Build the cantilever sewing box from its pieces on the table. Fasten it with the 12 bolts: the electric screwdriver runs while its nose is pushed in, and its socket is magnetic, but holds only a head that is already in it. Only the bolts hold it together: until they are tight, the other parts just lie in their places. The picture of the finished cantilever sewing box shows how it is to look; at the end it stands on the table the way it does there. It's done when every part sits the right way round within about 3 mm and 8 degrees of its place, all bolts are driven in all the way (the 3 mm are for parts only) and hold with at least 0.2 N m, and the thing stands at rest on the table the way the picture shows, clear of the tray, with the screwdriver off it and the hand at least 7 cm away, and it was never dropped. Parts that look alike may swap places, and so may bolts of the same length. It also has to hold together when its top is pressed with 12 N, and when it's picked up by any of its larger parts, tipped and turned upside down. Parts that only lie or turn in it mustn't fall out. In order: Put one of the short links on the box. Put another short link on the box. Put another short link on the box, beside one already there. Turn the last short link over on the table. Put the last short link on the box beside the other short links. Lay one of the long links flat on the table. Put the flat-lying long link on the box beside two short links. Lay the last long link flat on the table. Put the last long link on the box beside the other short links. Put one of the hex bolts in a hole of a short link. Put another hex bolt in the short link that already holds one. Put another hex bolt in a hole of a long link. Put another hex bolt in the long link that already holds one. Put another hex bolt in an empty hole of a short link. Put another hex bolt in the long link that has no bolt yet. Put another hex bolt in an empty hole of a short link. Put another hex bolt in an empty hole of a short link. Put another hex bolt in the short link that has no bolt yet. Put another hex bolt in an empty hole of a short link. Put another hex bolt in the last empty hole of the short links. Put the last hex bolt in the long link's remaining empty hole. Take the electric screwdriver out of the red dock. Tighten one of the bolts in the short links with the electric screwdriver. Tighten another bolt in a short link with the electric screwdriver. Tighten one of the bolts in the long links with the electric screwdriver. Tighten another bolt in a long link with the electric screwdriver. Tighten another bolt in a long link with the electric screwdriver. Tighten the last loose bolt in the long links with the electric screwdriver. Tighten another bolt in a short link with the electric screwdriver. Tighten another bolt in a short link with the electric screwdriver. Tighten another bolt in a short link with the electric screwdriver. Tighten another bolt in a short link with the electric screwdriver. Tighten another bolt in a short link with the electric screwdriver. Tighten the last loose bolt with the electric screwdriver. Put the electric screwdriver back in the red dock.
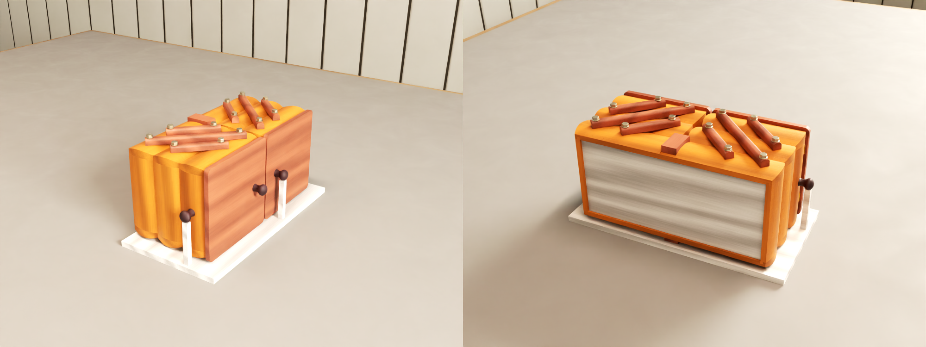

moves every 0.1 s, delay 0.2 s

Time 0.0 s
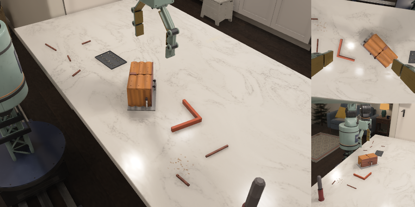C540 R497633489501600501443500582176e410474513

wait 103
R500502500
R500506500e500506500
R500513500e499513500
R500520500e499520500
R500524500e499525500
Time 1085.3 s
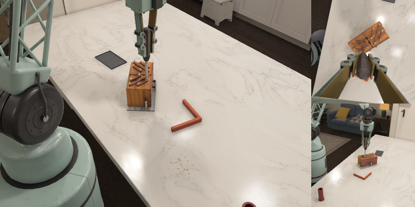C540 R490641497499600500570501572029e457462437

hold
hold
hold
hold
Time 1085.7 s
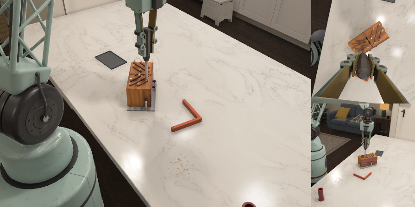C540 R490641497499600500570501572029e457462437

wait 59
R500498500
R499496499
R497495497
R491496491501501499500
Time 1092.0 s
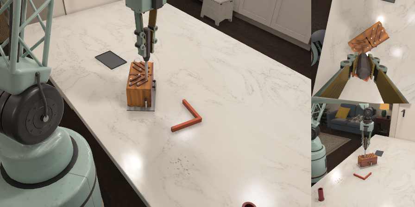C540 R490640497499600500570501572029e457462437

R485497486
R481498484501501498500
R483499485
R489500490
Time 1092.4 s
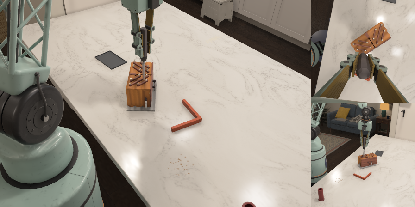C540 R485639493500600501570499571029e452459432

R495500495
hold
R499501500
R500501500
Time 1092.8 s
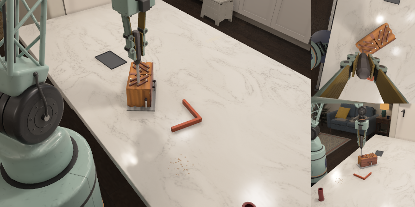C540 R481639490501600502570498571029e450458430

R500501500
R500501500501497500500
R500501500501490500500
R500501500500477500500
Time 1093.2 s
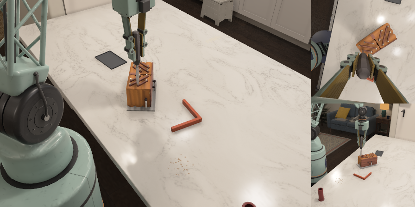C540 R481640490501600501570499571029e451458431

R500501500500466500500
R500502499500461500500
R500502499500459500500
R500502499500459500500
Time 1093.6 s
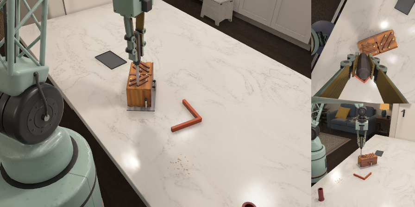C540 R481640490501600501546499589029e451458431

R500501500500459500500
R500501499500459500500
R500501499500459500500
R500502500500466500500
